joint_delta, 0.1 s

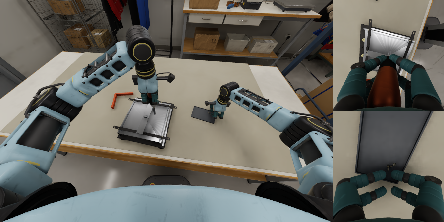R joints 56 46 -72 74 70 -77 29, 525 -313 8, 0 -1 -100, 100 -4 0, 8, tips 19 -12 109, 19 12 109, -19 12 109, -19 -12 109. L joints 72 24 -59 106 77 -115 74, 433 61 265, 5 -2 -100, -100 0 -5, 5, tips 22 9 128, 19 -11 129, -19 -2 129, -19 8 130. Torso joints 691. Base. Head 0 55. Camera 127 -1 620, 57 0 -82, 0 -100 0

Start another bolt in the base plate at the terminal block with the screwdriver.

R496485489487478505511500t500500500i500500500m500500500r500501499 L501499501498502498500496t497486492i500527483m500526481r500469479 B500500500
